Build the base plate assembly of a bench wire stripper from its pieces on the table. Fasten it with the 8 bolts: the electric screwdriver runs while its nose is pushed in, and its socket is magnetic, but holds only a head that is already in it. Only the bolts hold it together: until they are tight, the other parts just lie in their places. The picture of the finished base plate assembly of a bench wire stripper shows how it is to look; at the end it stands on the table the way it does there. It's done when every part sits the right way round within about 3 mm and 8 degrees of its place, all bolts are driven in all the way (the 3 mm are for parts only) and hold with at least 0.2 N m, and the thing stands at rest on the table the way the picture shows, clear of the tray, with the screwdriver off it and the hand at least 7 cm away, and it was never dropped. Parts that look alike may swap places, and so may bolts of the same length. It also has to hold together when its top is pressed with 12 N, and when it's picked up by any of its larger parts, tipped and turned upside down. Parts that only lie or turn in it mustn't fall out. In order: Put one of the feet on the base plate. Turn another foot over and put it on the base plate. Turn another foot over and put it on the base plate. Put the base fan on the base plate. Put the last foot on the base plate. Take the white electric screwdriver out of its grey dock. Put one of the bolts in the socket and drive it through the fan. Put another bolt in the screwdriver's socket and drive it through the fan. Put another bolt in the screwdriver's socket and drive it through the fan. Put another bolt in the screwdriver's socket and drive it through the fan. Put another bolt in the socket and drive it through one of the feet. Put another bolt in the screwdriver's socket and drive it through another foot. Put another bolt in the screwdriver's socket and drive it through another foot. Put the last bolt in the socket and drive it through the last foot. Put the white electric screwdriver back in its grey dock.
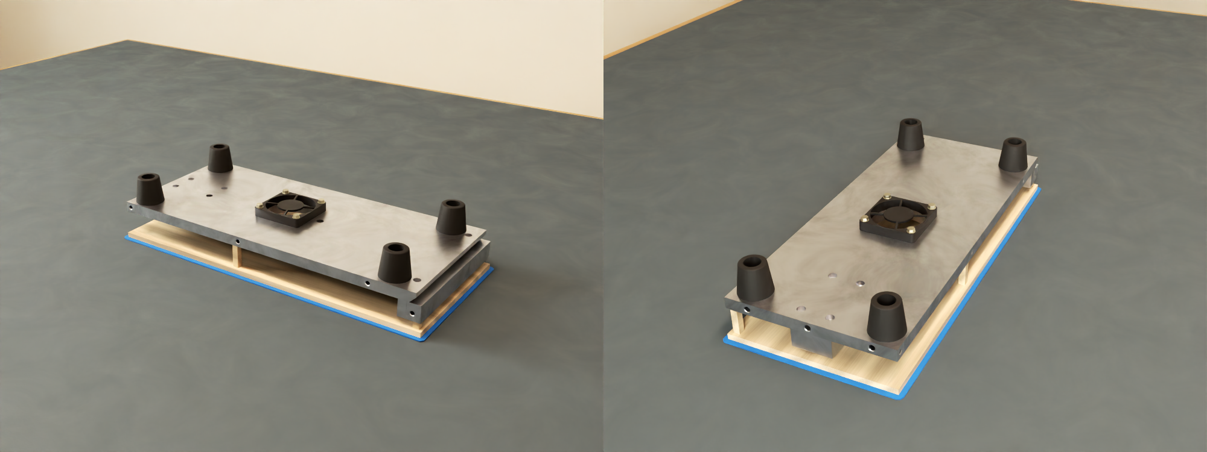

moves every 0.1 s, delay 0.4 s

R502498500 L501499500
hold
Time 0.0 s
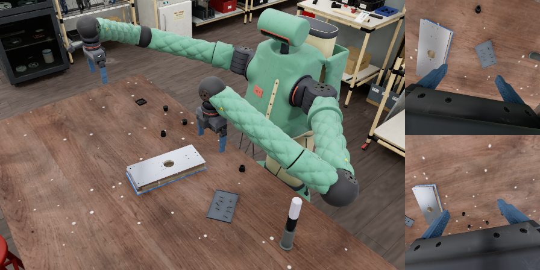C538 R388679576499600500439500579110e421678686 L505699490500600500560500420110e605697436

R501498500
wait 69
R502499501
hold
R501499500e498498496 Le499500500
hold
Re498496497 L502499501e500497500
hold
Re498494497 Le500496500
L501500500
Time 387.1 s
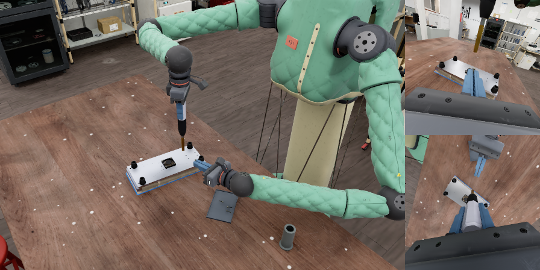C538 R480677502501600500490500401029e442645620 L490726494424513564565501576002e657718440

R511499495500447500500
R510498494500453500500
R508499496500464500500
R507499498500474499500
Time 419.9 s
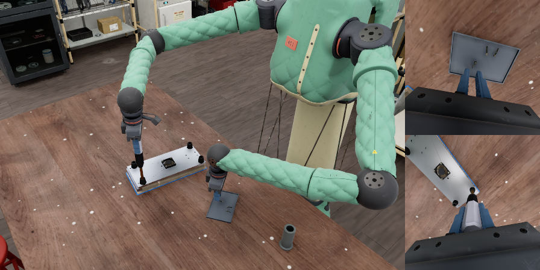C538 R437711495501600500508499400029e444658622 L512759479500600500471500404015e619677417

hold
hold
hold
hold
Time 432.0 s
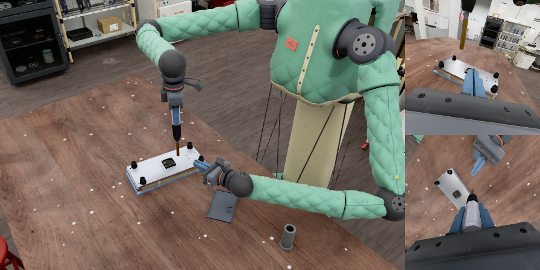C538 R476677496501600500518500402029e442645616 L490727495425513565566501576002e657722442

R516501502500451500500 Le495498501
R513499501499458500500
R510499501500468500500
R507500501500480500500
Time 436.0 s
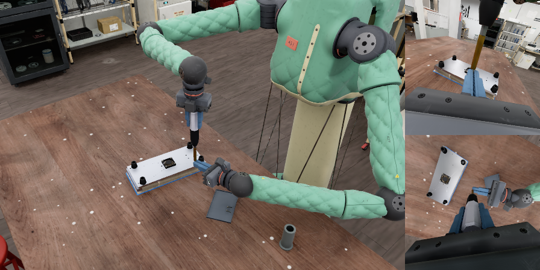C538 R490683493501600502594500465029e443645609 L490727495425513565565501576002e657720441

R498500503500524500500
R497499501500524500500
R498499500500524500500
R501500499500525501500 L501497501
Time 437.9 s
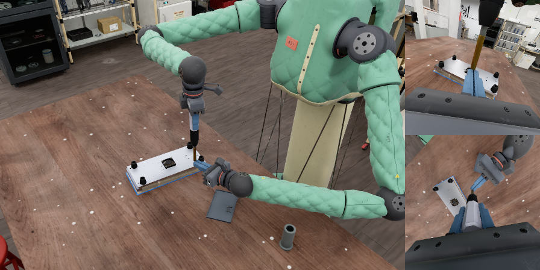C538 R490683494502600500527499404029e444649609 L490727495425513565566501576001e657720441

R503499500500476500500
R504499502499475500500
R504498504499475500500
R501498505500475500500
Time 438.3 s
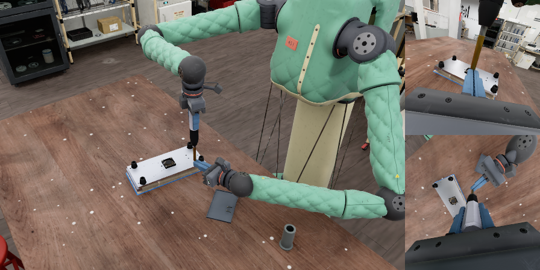C538 R489682494502600500539500408029e444648609 L490727495425513565565501576001e657720441

R498498504500476500500
R498499501500475500500
R498499499500476500500
R500498498500476501500
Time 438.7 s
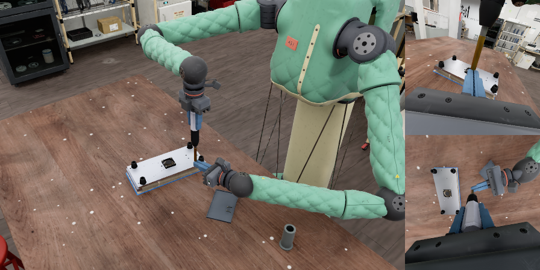C538 R490683494501600500570499428029e444647609 L490727495425513565566501576001e657720441

R501498498499476501500
R502498500499475501500
R501497502498475500500
R501498503498488500500
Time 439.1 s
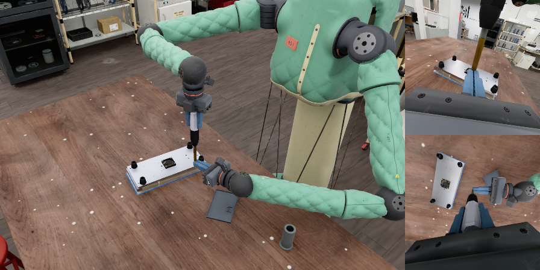C538 R490683494502600502591499458029e443647609 L490727495425513565565501576001e657720441

R500498502498505500500
R500498501499510500500
hold
hold
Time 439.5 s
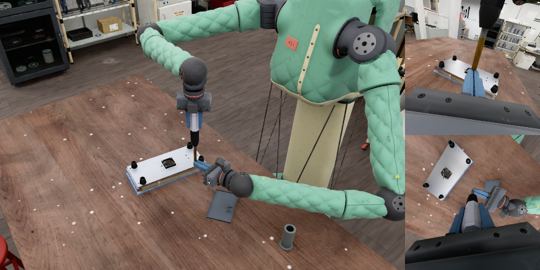C538 R490683493501600502600499494029e443645609 L490727494425513565565501576001e657720441

hold
hold
L500499502500500500514
R500498501 L500499502500500500511
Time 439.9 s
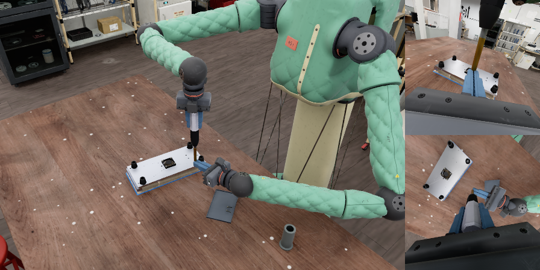C538 R490683494501600502599499487029e443646609 L490727495425513565565501576001e657720441

hold
hold
hold
hold
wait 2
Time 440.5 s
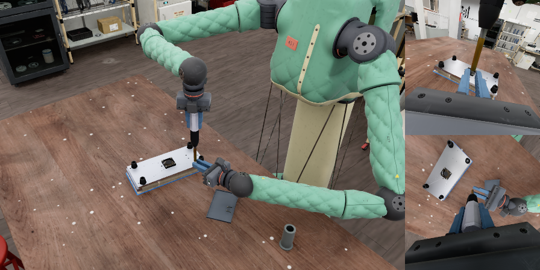C538 R490683493501600502599499487029e443646609 L490727495425513565565500576014e657721441

hold
hold
hold
hold
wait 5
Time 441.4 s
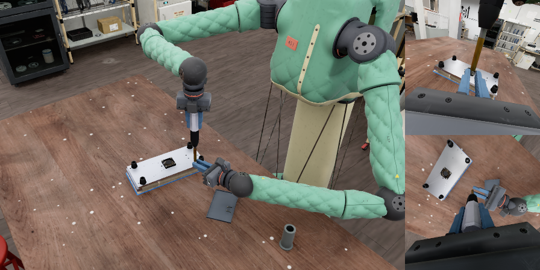C538 R490683493501600501599499487029e443646609 L490727495425513565565501576012e657721441

hold
R500496502 L502498499499499500500
R500495502499500500500 L505497497
R496494503 L511498493499499498500
R490494506 L515501490498500495500
R479497510 L518506488495500489500
R468502514e496499520 L521512487492499483500
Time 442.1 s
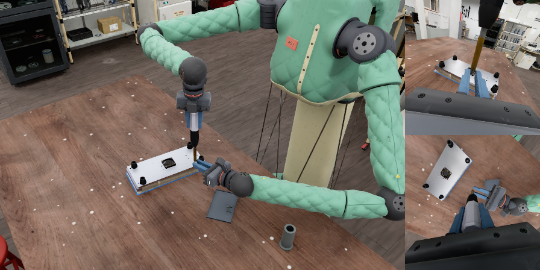C538 R490683493501600501599499487029e443646609 L490727494424513564565501576012e657720441

R461507518 L522516486489498477500e500454467
R458508520 L523519486487497473500e496464477
R454507519 L524519485485495471500
R451508518 L526522485485494469500
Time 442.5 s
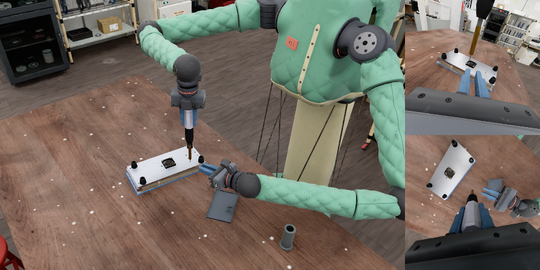C538 R483682496501600501599499487029e443645613 L497729489426525563564497577012e662712435

R451508517 L525520483484493469500
R452510517 L525520485483492469500
R451510518 L525519485482491470500
R451509519 L526518484481491471500
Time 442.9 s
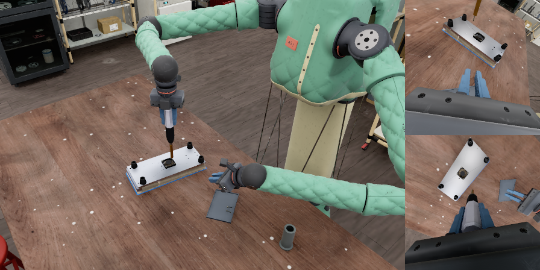C538 R464687503501600501599499487029e441645626 L508738482440563550556488582012e663695423

R453508518 L526517485481491473500
R456508517 L524518487483492476500
R465509514 L518518491487494483500
R478511510 L511516496492497489500
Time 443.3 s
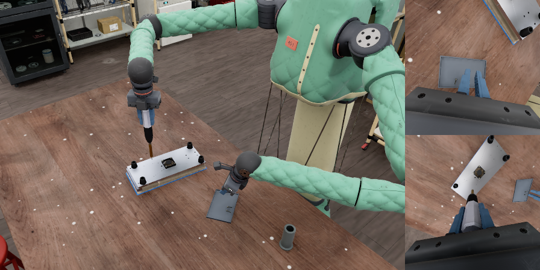C538 R443692510501600501599499487029e441646636 L518747475470592525540488591012e655687418

R489511506 L506512499496499494500
R496510503 L503508501
R500507501 L501504502
R502505501 L501501501500500500500
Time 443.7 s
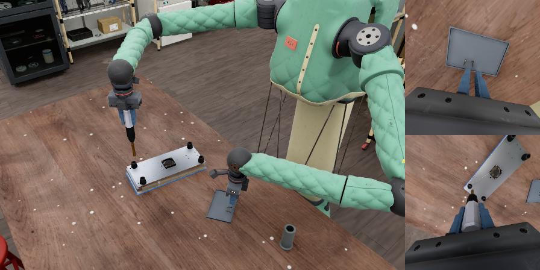C538 R426697516501600500599499487029e441647643 L527755469497600502528499596012e645686418

hold
hold
hold
R501498500
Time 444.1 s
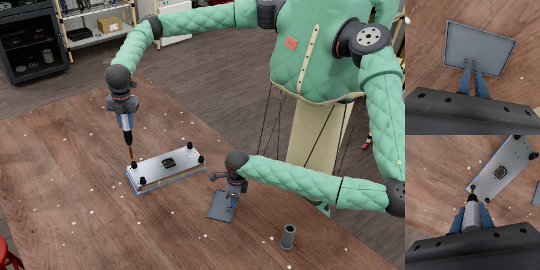C538 R423702518501600501599499487029e441649644 L527758469500600500527500596012e642688419

L501499501
hold
hold
hold
hold
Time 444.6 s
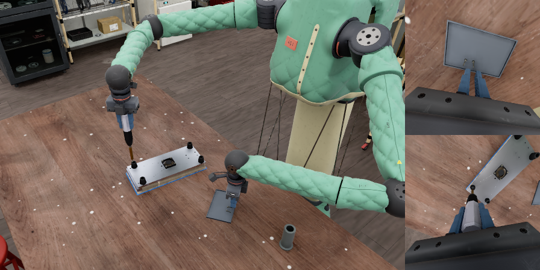C538 R424702518501600500599499487029e441649644 L527758469500600500527500596012e642688419

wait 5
R502498502
R502500503
R502503503
R502506503
R502507503
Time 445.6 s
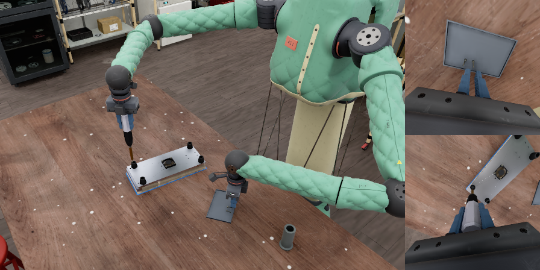C538 R424703518501600501599499487029e441650644 L527759469500600500527500596012e642688419

R502506503
R502504502
R501502501
R501500500
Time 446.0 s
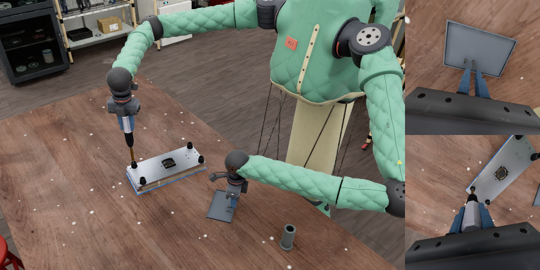C538 R424705519501600500599499487029e442651645 L528758469500600500527500596012e642688419

R501499500
hold
hold
hold
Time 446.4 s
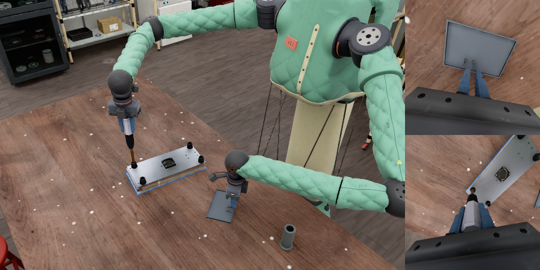C538 R424708519501600501599499487029e442652646 L527758469500600500527500596012e642688419

hold
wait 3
R502497501
R502495501
R501494501
